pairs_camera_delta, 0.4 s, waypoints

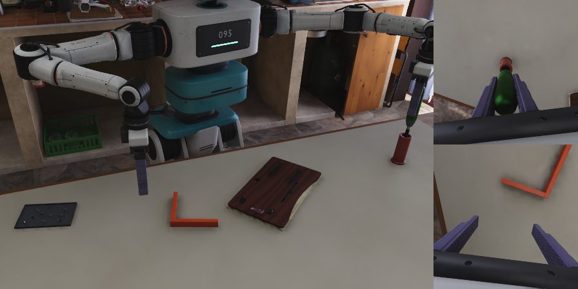R -209 91 1137, -2 86 52, 19 51 -84, 116. L 640 -113 1315, -2 85 52, -60 40 -69, 32. Base. Camera 774, 2 -85 -52

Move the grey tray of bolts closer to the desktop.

R: position x=-94 y=+18 z=-11 rotation rx=+0.1 ry=+1.7 rz=+1.6 | L: position x=-17 y=-61 z=-46 rotation rx=+0.0 ry=+0.1 rz=-0.1 grip=-32 | base forward=+0 left=+0 turn_left=+0.0
